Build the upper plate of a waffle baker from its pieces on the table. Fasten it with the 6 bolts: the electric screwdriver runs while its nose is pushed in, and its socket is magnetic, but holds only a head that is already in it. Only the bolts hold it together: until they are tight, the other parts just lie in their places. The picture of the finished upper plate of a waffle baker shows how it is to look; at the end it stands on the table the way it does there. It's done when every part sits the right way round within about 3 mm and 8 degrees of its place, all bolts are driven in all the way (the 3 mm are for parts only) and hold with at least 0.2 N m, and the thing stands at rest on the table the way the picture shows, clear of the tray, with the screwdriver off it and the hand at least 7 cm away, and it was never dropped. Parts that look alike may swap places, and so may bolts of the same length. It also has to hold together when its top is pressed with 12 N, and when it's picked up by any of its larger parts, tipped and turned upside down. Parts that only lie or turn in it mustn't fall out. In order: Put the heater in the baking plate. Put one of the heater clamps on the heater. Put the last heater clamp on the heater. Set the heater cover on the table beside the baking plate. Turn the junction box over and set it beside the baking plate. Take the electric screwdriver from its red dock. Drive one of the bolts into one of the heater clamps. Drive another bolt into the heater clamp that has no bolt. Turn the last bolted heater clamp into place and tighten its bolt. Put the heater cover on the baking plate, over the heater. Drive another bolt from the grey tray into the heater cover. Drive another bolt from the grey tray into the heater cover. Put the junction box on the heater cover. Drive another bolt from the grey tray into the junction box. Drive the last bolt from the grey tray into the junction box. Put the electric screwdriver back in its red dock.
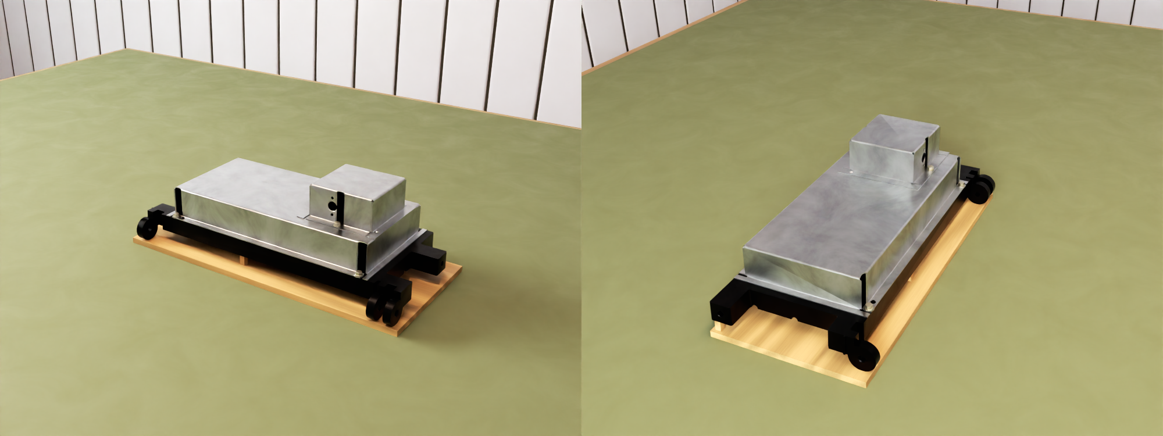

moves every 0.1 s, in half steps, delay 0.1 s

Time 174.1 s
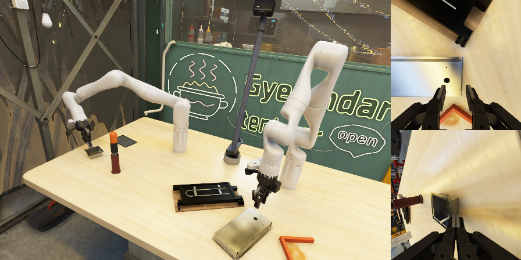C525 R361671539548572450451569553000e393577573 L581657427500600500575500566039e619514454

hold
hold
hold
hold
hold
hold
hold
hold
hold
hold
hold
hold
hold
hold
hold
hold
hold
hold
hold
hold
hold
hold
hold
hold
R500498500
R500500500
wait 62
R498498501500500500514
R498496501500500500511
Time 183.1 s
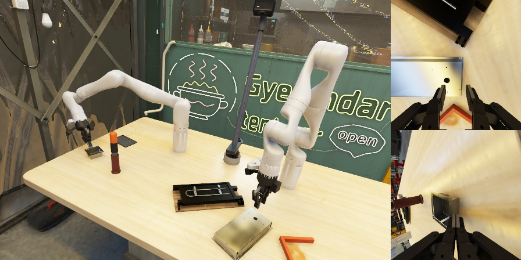C525 R361671539548572450451569553000e393576573 L581657427500600500575500566039e619514454

R499496503500500500518
R499494503
R500492500500502500514
R501492497
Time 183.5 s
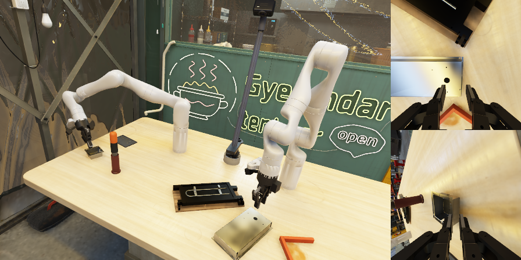C525 R361670539548572450451569553021e393576573 L581657427500600500575500566039e619514454

R504494495500502500500
R507496492
R509500491
R509504491
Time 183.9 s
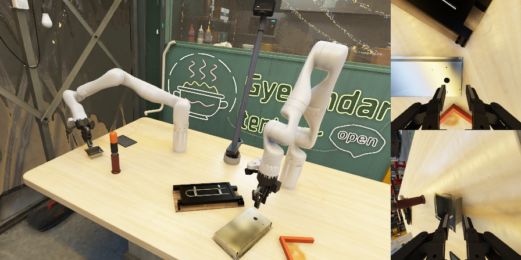C525 R361669539548572450451569553024e393574573 L581657427500600500575500566039e619514454

R506506495
R505508493
R503508494500502500500
R503506496
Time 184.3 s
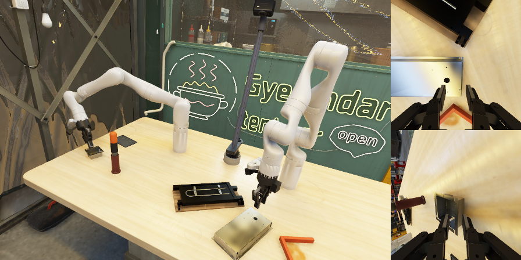C525 R363670537547572450451569553024e394573572 L581657427500600500575500566039e619514454

R502504499
hold
hold
hold
